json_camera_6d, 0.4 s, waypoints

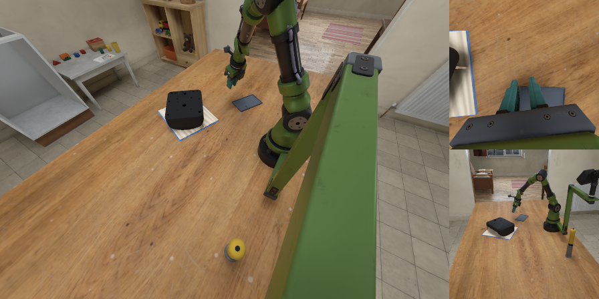R 36 -343 786, -15 29 95, 73 -61 30, 23. Camera 537, 0 -59 -81
{"arm": {"position": [0.036, -0.343, 0.786], "rotation": [-0.667, -0.736, 0.120, 0.731, -0.613, 0.300], "gripper": 0.023}}

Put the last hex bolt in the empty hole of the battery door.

{"arm": {"position": [0.110, -0.268, 0.804], "rotation": [-0.701, -0.557, 0.446, 0.713, -0.573, 0.405], "gripper": 0.023}}
